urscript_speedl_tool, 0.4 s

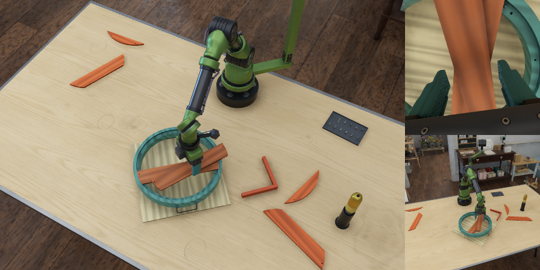R -49 1362 815, 0 100 0, 51 0 -86, 69. Camera 1468, 0 83 56, 100 1 0

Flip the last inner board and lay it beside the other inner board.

speedl(in_tool([0.007, 0.000, 0.028, 0.00, 0.00, 0.00]), a=5)
rq_move(69)
